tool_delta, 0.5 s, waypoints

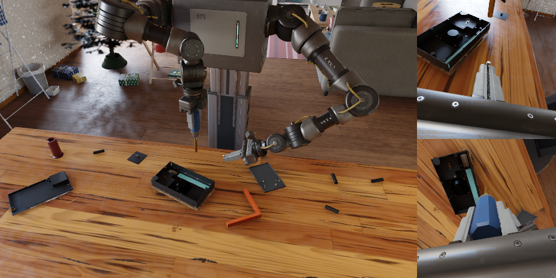R -61 628 894, 0 100 0, 52 0 86, 34. L 64 795 881, -88 45 12, 17 8 98, 2. Base. Camera 892, -1 62 78, 100 2 0

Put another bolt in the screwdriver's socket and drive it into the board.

R500500499500500500466 L536496577504535489498 B500500500
